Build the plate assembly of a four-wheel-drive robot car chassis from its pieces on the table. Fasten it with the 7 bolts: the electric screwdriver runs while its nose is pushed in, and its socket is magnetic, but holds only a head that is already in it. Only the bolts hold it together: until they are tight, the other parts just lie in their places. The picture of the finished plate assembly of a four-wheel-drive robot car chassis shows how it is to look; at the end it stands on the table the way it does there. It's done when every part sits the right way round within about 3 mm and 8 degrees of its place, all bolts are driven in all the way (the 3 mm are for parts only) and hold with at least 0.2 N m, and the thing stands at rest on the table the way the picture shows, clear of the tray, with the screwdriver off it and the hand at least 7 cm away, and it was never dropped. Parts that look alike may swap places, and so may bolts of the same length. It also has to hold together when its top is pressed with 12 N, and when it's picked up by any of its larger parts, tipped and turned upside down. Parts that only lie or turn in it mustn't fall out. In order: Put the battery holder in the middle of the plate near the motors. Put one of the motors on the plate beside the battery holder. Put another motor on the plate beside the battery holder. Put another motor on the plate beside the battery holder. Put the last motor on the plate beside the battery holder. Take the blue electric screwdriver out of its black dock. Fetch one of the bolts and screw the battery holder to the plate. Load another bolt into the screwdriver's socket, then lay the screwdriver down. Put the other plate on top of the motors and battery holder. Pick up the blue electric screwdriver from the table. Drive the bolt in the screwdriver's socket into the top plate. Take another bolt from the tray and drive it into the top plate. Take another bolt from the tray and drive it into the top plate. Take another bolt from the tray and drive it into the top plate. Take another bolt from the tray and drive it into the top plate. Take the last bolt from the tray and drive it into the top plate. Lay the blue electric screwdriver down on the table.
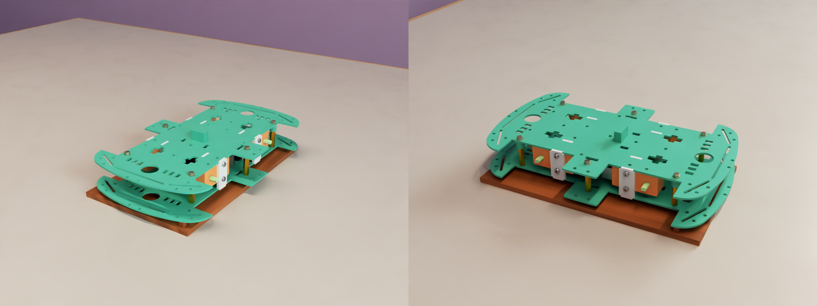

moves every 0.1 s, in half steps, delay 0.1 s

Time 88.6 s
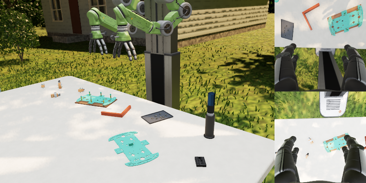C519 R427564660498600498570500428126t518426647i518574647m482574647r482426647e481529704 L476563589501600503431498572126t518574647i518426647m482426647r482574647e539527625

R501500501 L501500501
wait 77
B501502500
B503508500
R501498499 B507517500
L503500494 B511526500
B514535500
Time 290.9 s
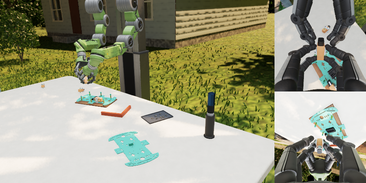C519 R404600623517572433585524547032t518476647i518524647m482527647r482475646e416551737 L408602613455574550586523545020t518519646i518483646m482486646r482515647e475547647

Rm500496499
hold
Rm500496499
Rm500496499r500496502
Rm500495499
Lr500482493
hold
Rm500495499
Rr500496501
hold
hold
Rr500497501
Rm500495499
hold
hold
hold
hold
hold
Li500517493
Rr500498501
Rm500494500
Rm500494499r500498500
hold
hold
hold
Rm500495499
hold
Rr500499501
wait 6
Rr500499501
Rr500499500
hold
R500492506r500499500
R496484514
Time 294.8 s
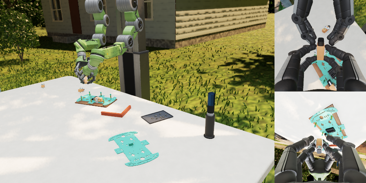C519 R404600624517572433585524547032t518476647i518524647m482524647r482476646e416551737 L408602613455574550586523545019t518518646i518483646m482486646r482515647e475547647

R492470529m500498499r500500501 L503498503499502501500r500483493
R484460542501502499500t500499500i500501500m500504500r500499500 L501500501496504504500t500490496
R467462547506508495500m500506501 L501502499485512508500
R447476543509516489500 L502504496475524512500
R426494535513522485500t500497500i500503500m500505501r500498500 L500506494462536518500
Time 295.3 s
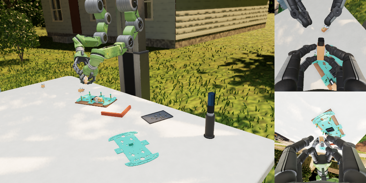C519 R398592632516573434587521544034t518475647i518525647m482524646r482475647e418548742 L408602613455575548588529538020t518519646i518483646m482486646r482515647e476548647

R409512528516528482500t500499500i500501500m500502500r500499500 L500510492454546523500
R400518524518530481500t500496500i500504500m500504500r500496500 L502512490449550524500
R398518525519532480500t500499500i500501500m500501500r500499500 L502512490449552524500
R398516531521532481500t500496500i500505500m500505500r500496500 L500512492449554522500i500516494
R401518536521534481500t500499500i500501500m500501500r500499500 L500512492450556519500
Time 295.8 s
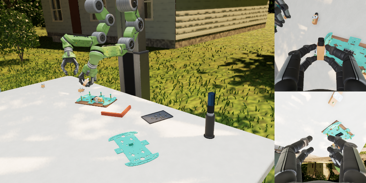C519 R375595639514580441597500523040t518472647i518528647m482528647r482472647e416547734 L409606610456584533584551483020t518519646i518483646m482486646r482515647e477552651

R400520539519536483500t500495500i500505500m500505500r500495500 L500512492450558516500
R402524538521538484500t500499500i500501500m500501500r500499500 L502512493450558513500
R402524538519538485500t500495500i500505500m500505500r500494500 L503510492451558512500r500483494
R403522539519538485500t500499500i500501500m500501500r500499500 L502510490451560509500
R406522542520538487500t500495500i500506500m500506500r500494500 L502512490452562506500
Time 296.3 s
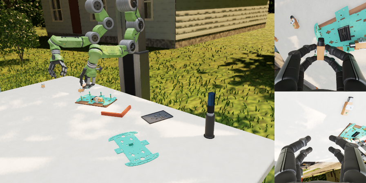C519 R350601649510587452598483490050t518467647i518533647m482533647r482467647e405545724 L409610606459590517554539425020t518519646i518483646m482486646r482515647e479557655

R409522545520540487500t500499500i500502500m500502500r500499500 L502512490455562503500r500483493
R413522550520542487500t500495500i500506500m500506500r500494500 L503512492456562502500
R417524557520544490500t500499500i500501500m500501500r500499500 L502512490455562501500
R418522561520544490500t500494500i500506500m500506500r500494500 L502512493455564498500
R420524564520544490500t500499500i500501500m500501500r500499500 L502512493456564494500
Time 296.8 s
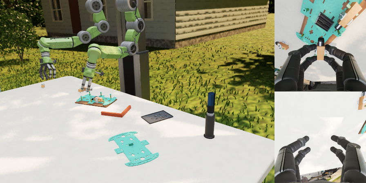C519 R328607661507593464585476452059t518463647i518537647m482537647r482463647e390542718 L409613602463593502503503400020t518519646i518483646m482486646r482515647e481560658

R425524566520544492500t500495500i500505500m500505500r500495500 L502516493461558492500
R427524569520544495500t500499500i500502500m500502500r500498500 L502522493468548494500
R430524575520546495500t500496500i500505500m500505500r500495500 L503530494479532498500
R434524579519546497500t500498500i500502500m500502500r500498500 L501536499489516499500
R438524578517544498500t500496500i500504500m500504500r500496500 L501534501494506500500
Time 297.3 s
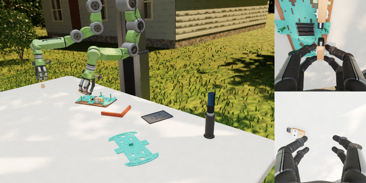C519 R308613678503598479557481420070t518457647i518543647m482543647r482457647e376539716 L409619600466594491462478410020t518519646i518483646m482486646r482515647e482562660

R443522571517540498500t500498500i500502500m500502500r500498500 L503524503
R455516554516532499500t500498500i500502500m500502500r500498500 L503512503
R471510537511522501500
R486504521506512500500 L503500500
hold
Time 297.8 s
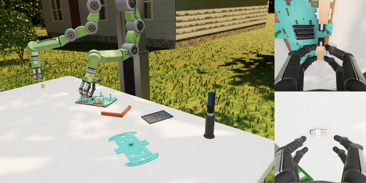C519 R296618692501599490532490406075t518454647i518545647m482545647r482455647e365536718 L409624600466594490461476411020t518519646i518483646m482486646r482515647e483563660

hold
hold
hold
hold
hold
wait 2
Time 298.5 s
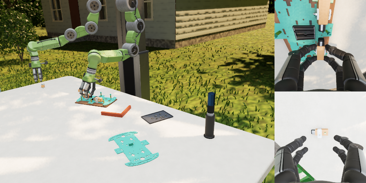C519 R296618693501600490531490406075t518454647i518545647m482545647r482455647e364536718 L409624600466594490461476411019t518519646i518483646m482486646r482515647e483563661

hold
hold
Lt500489496
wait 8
L503502500503500506500
L504508499505502512500
L506510497505502512500
L504506499
L503502500
L503504500
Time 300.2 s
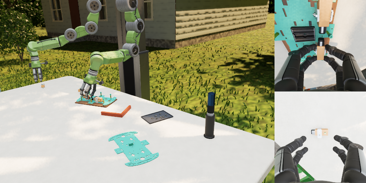C519 R296618693501600490531490406075t518454647i518545647m482545647r482455647e364536718 L409625600460592493461477411019t518519646i518483646m482486646r482515647e484564661

hold
L500502500
L501502501
hold
L504502502
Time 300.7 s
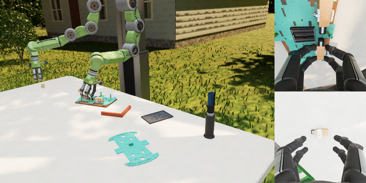C519 R296618693501600490531490406075t518454647i518545647m482545647r482455647e364536718 L409626600460592493461476411019t518519646i518483646m482486646r482515647e484564661

L504502504501500501500
L505502506
L505502506
L503502500504500499500
L501502499513500494500
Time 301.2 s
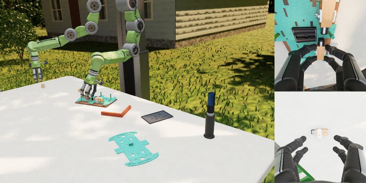C519 R296618693501600490531490406075t518454647i518545647m482545647r482455647e364536718 L410626600460591493461477411019t518519646i518483646m482486646r482515647e484564662

L502502496519500491500
L500504494519502491500
L499504490517502492500t500492497i500515494r500485493
L499504490517502492500
L500502492513500494500r500485494
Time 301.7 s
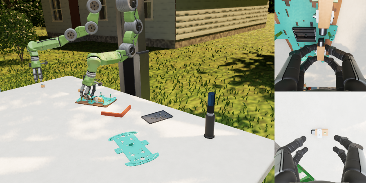C519 R296618693501600490531490406075t518454647i518545647m482545647r482455647e364536718 L409627599466594508459493409015t518516645i518485646m482489645r482512646e478563655

L503502494
L504502496
L506504497
R503498500 L506502497497502500500
L504502499496506496500
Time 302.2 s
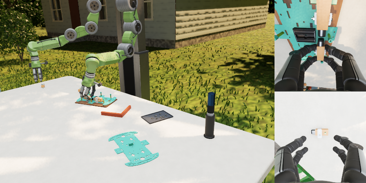C519 R296618693501600490531490406075t518454647i518545647m482545647r482455647e364536718 L410627599468594512459498409014t518516645i518486646m482489645r482512646e476562651

L500502500496506493500
L499502501495506491500
L499500501493500490500
L497500500493494490500
L497502500495488491500
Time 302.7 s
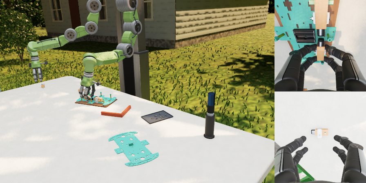C519 R296618693501600490531490406075t518454647i518545647m482545647r482455647e364536718 L410627599476597509457497410014t518516645i518486646m482489645r482512646e474562651

L499500499497488494500
L499500499
L500500500500500500500
L499500501500506500500
L499498501499510501500
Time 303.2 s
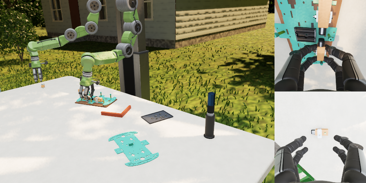C519 R296618693501600490531490406075t518454647i518545647m482545647r482455647e364536718 L410628599479598506461498408013t518516645i518487645m482489645r482512646e473562650

hold
L500498503500500500500m500514494r500484493
hold
L500498500
hold
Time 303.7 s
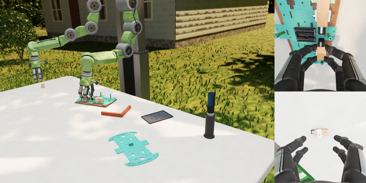C519 R296618693501600490531490406075t518454647i518545647m482545647r482455647e364536718 L409628599480598506459497409013t518516645i518487645m482489645r482512646e473562650

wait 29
Lt500494498i500511496m500511496r500487495
Lt500498499i500504498m500504498r500495498
Lt500501500i500499500m500499500r500501500
L501498501t500501500i500499500m500499500r500501500
hold
Lt500501500
Lt500502500i500498500m500498500r500502500
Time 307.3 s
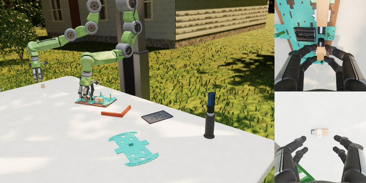C519 R296618693501600490531490406075t518454647i518545647m482545647r482455647e364536718 L409627599480598506459497409017t518517645i518485645m482487645r482514646e473562650

Lt500502500
Lt500501500i500498500
Lt500498500i500498500
Lt500499500i500498500m500498500r500501500
Li500497500m500498500r500502500
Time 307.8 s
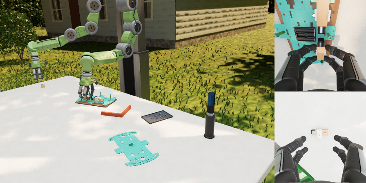C519 R296618693501600490531490406075t518454647i518545647m482545647r482455647e364536718 L409627599480598506459497409020t518519645i518483646m482486645r482516646e473562650

Lt500501500
Li500499500
Li500501500
hold
Li500499500m500497500r500503500
hold
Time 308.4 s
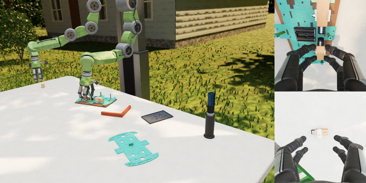C519 R296618693501600490531490406075t518454647i518545647m482545647r482455647e364536718 L409627599480598506459497409023t518519645i518481646m482484646r482518646e473562650

hold
hold
Lt500503501i500498501m500496501r500503500
Lt500509501i500492501m500490501r500509500
Lt500509501i500491501m500490501
Lt500507500
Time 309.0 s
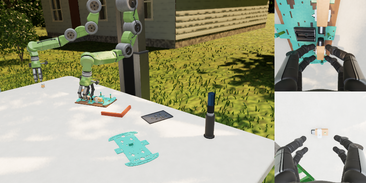C519 R296618693501600490531490406075t518454647i518545647m482545647r482455647e364536718 L409627599480598506459497409027t518521646i518478646m482479646r482522646e473562650

Lt500503500r500503500
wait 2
L503498500
L503496500
L503494500
L503494500
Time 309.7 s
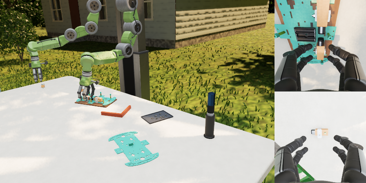C519 R296618693501600490531490406075t518454647i518545647m482545647r482455647e364536718 L409627599480598506459497409043t518530646i518470647m482471647r482530647e473562650

hold
hold
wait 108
R503508500501502501500 L501494501
R501520499 L501486501
R500536497 L501470501
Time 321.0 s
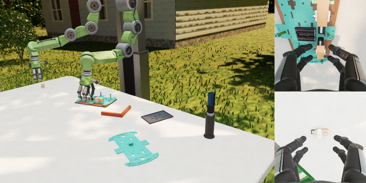C519 R296619693501600491531491405075t518454647i518545647m482545647r482455647e364536718 L409626599480598506459497409043t518530646i518470647m482471647r482530647e473561650

R500548497501502501500 L501454499500498500500
R501550499 L513442494501490499500e500496497
R501540499e489508494 L532442487503478497500
R501524499 L554454476505460493500
R501510499t500501500i500499500m500499500r500501500 L573466464508444490500
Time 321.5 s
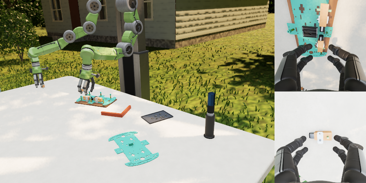C519 R296630692501600492530492405075t518454647i518545647m482545647r482455647e361539716 L412615598480598505466498406043t518530646i518470647m482471647r482530647e474560651

Rt500505500i500496500m500495500r500505500 L584480459509434489500
L590482456506430489500
R503498500t500504500i500496500m500495500r500505500 L591484458505428487500
Rt500505500i500495500m500495500r500505500 L593484459505428487500r500499500e509496498
Rt500505500m500495500r500505500 L594482458503428489500
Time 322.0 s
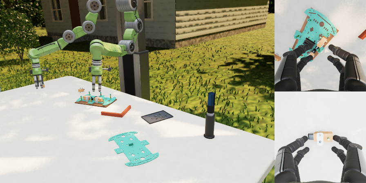C519 R296632692500600491530492405067t518459647i518542647m482541647r482459647e361539716 L433609588486599501522504402043t518530646i518470647m482471647r482530647e478556652

Rt500505500i500495500m500495500r500505500 L596480456503428489500
Rt500501500i500500499m500495500r500505500 L593480456502426490500
Rm500495500r500505500 L593482456501426489500
Rm500495500r500505500 L588484458499430490500
Rm500495500r500506500 L580486460499436490500
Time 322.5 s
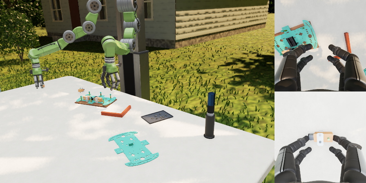C519 R296632692500600491530492405062t518463647i518540646m482534647r482466647e361540716 L457604578495600498576503436043t518530646i518470647m482471647r482529647e480554650

Rm500494500r500506500 L562490470499448493500
Rm500494500r500506500 L543494479500464494500
Rm500494500r500506500 L523496490500482497500
Rm500494500r500506500 L510496496499494499500
Rm500494500r500506500 L501498501
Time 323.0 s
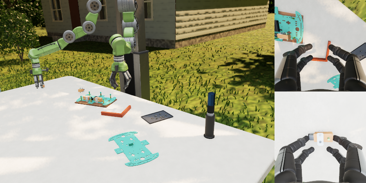C519 R296632692500600491530492405062t518462647i518540646m482525647r482475647e361540716 L471602571501600497595498470043t518530646i518470647m482471647r482529647e480552646

Rm500494500r500506500
Rm500494500r500506500
Rm500494500r500506500
Rm500494500r500506500
Rm500494500r500506500
